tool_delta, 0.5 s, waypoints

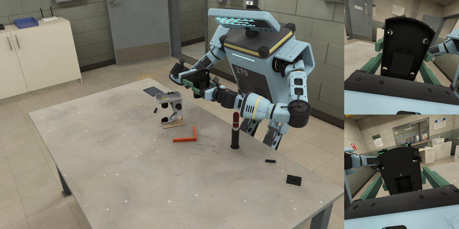R 107 641 1523, 55 -1 -84, -84 0 -55, 110. L 114 666 1513, -54 1 84, 84 0 54, 95. Base. Camera 983, -3 48 88, 100 6 0

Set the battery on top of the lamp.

R500501500500499500475 L500500500500500500490 B500500500
